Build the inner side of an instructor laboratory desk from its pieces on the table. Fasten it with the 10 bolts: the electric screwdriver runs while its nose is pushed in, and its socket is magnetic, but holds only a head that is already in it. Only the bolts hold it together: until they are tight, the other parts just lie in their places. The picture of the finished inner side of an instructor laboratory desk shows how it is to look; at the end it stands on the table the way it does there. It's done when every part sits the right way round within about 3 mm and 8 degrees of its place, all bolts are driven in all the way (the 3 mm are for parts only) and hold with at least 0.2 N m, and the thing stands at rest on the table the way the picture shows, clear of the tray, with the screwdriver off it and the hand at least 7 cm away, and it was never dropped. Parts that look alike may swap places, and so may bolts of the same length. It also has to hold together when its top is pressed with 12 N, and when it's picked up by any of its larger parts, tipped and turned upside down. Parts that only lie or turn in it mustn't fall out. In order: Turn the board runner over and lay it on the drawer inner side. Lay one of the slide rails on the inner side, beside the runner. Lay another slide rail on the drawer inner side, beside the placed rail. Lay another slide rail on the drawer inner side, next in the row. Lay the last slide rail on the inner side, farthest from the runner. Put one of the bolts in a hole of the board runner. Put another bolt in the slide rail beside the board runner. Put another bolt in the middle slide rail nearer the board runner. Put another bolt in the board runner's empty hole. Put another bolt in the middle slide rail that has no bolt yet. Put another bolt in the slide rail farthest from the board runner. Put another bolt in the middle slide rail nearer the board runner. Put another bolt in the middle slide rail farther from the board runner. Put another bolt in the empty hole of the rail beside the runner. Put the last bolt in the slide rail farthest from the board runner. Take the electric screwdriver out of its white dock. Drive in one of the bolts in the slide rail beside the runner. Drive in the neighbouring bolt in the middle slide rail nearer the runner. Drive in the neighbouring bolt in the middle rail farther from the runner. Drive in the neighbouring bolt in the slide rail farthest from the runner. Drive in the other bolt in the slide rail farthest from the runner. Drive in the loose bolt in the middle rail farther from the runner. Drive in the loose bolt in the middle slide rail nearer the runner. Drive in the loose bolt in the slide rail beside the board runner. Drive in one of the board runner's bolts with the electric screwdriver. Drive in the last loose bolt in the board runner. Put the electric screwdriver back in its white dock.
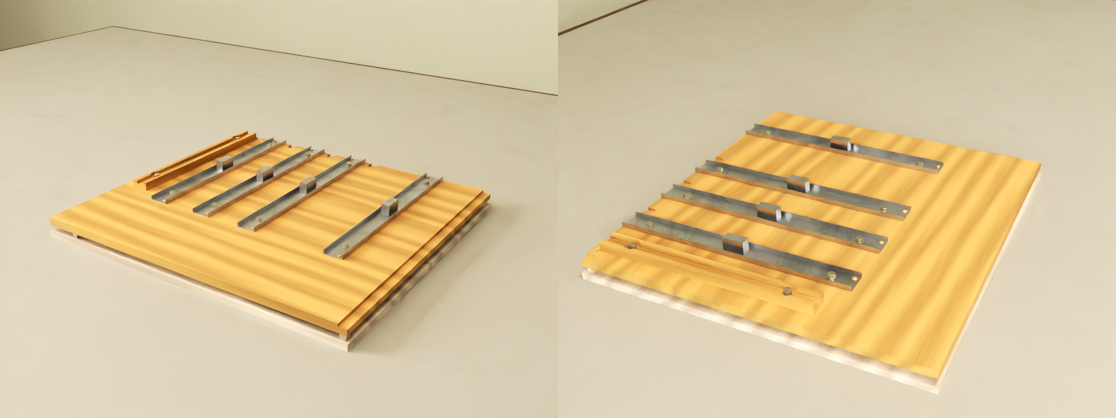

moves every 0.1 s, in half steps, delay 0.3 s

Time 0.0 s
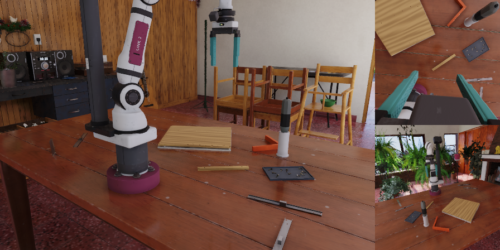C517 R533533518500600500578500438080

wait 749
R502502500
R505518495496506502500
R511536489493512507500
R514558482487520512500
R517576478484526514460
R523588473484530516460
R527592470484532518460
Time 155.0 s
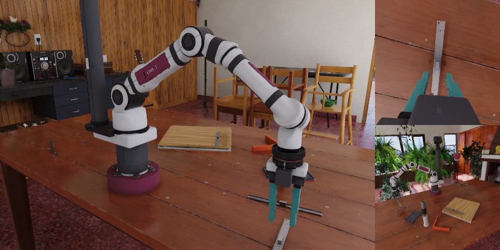C517 R555612400500600500412500547034

R499524492
R500518498
R500514500
R500508500
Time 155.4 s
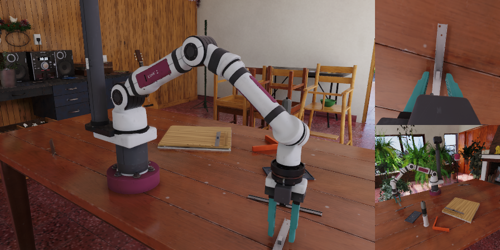C517 R554619397500600501412500547034

hold
hold
R500500502500500500479
hold
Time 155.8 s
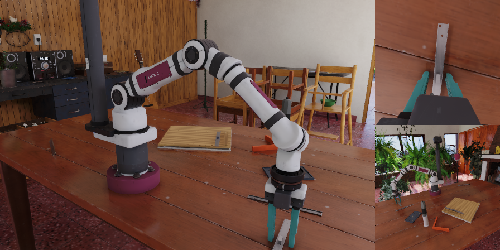C517 R554622397500600500412500547034

R500500500
hold
hold
hold
R500500500500500500494
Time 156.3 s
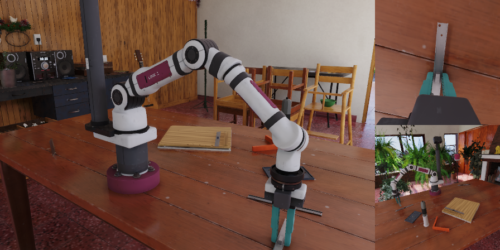C517 R554622397500600500412500547017

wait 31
R500488500
R500470502
R498456514
R494452535500498500500
R489464560500496502500
R483482587500494502500
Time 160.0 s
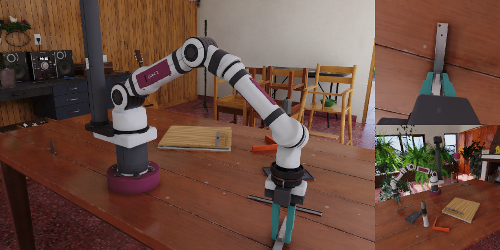C517 R554619397500600500412500547017

R479492603502494502500
R478496612502494502500
R478498614502494502500
R478500614502494500500
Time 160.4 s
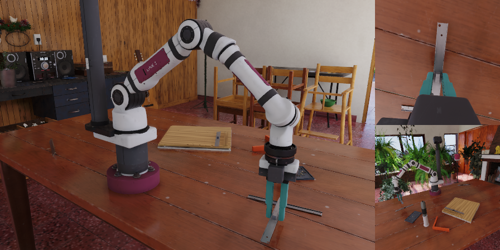C517 R552612409500600499411501545017

R478502616504494499500
R476502614504494501500
R476502614502494502500
R480502613502492502500
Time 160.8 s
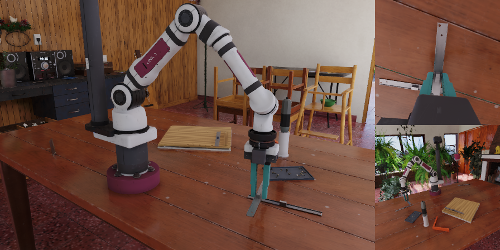C517 R547611433501600499409501541017

R480502613
R478500612504494499500
R478496612504492499500
R478492612504492501500
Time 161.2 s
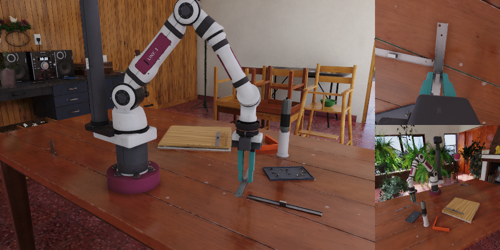C517 R543612457500600499407501536017

R478494612502494502500
R478502610502494502500
R476504610504494501500
R478500610504494501500
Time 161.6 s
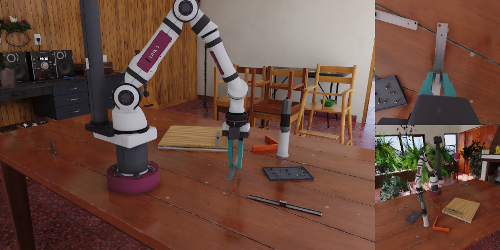C517 R538611480501600499405501531017

R480496609504494499500
R482498613504494499500
R482500615504494501500
R481498619502494502500
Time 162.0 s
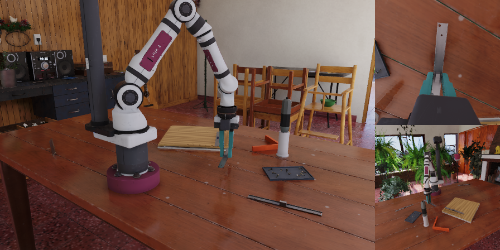C517 R533611503500600499404501527017

R479498620502494502500
R476500616504492501500
R476500612504492499500
R475498608504494499500
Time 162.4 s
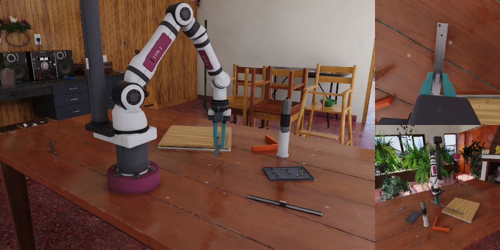C517 R530610527501600499403501523017

R475496608504494501500
R478496610504494501500
R482502597502494500500
R487514570502496500500
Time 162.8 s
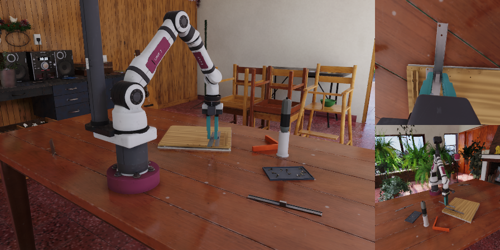C517 R525610551501600499402501518017

R493522541
R497528521
R499524508
hold
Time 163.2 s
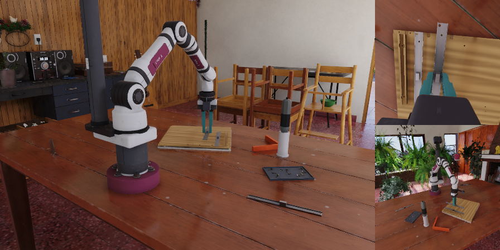C517 R521611570500600499401500514017

hold
R500500500
hold
hold
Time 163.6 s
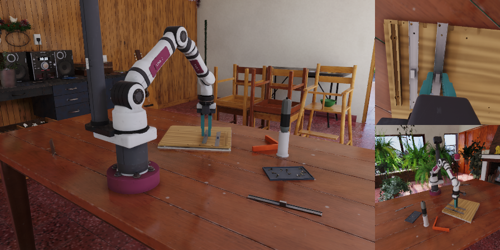C517 R520615572500600500401500514017

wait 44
R502502500
R502506500
R502506500
R502506502
R500506502
R500506500
